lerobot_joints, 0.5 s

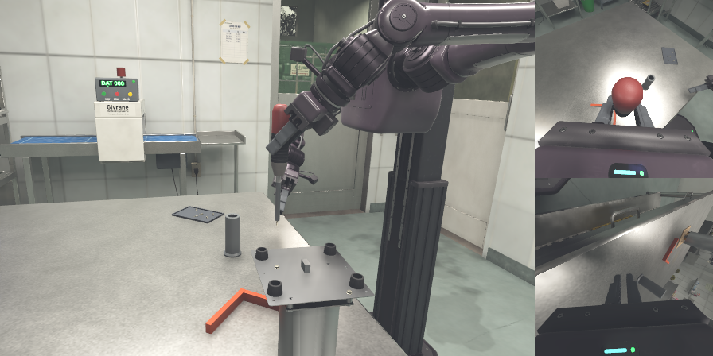R joints 14 60 -68 122 -9 -21 -75, 347 -41 62, 39 64 -66, -4 73 68, 9. L joints 37 104 -36 118 -43 24 80, 480 340 332, 49 -47 -73, -69 -73 0, 33. Torso joints 757. Base. Camera 687 989 447, -27 -93 -25, -96 27 3
{"right_j1.pos": 14.3, "right_j2.pos": 59.7, "right_j3.pos": -68.2, "right_j4.pos": 122.2, "right_j5.pos": -9.4, "right_j6.pos": -21.3, "right_j7.pos": -75.2, "right_grip.pos": 9, "left_j1.pos": 37.0, "left_j2.pos": 103.6, "left_j3.pos": -36.1, "left_j4.pos": 117.6, "left_j5.pos": -43.4, "left_j6.pos": 23.7, "left_j7.pos": 79.5, "left_grip.pos": 30, "t1.pos": 756.7, "forward.pos": 0.0, "left.pos": 0.0, "turn_left.pos": 0.0}

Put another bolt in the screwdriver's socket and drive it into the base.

{"right_j1.pos": 26.9, "right_j2.pos": 58.2, "right_j3.pos": -59.4, "right_j4.pos": 114.6, "right_j5.pos": -41.0, "right_j6.pos": -20.2, "right_j7.pos": -26.2, "right_grip.pos": 9, "left_j1.pos": 36.6, "left_j2.pos": 105.3, "left_j3.pos": -30.6, "left_j4.pos": 103.2, "left_j5.pos": -49.8, "left_j6.pos": 25.8, "left_j7.pos": 81.8, "left_grip.pos": 0, "t1.pos": 756.0, "forward.pos": -0.2, "left.pos": -0.2, "turn_left.pos": 0.0}
